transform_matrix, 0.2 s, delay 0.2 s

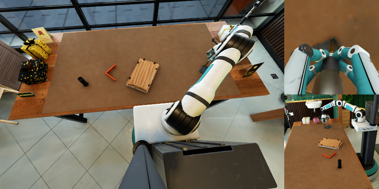R 573 -484 115, 0 6 -100, -53 -84 -5, 20, tips 0 -22 144, 17 -7 141, 10 12 140, -11 13 141, -19 -7 143. Base. Camera 0 178 836, 38 -4 -93, -10 -100 0
matrix: 0.846 -0.534 -0.003 0.573 -0.532 -0.844 0.059 -0.484 -0.034 -0.048 -0.998 0.115; gripper: 0.020; thumb: 0.000 -0.022 0.144; index: 0.017 -0.007 0.141; middle: 0.010 0.012 0.140; ring: -0.011 0.013 0.141; little: -0.019 -0.007 0.143
base: 0.000 0.000 0.000

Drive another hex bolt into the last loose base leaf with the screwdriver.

matrix: 0.831 -0.556 -0.002 0.581 -0.554 -0.830 0.060 -0.485 -0.035 -0.049 -0.998 0.115; gripper: 0.005; thumb: -0.001 -0.003 0.132; index: -0.006 -0.001 0.125; middle: 0.000 -0.005 0.126; ring: 0.001 -0.006 0.126; little: 0.007 -0.003 0.125
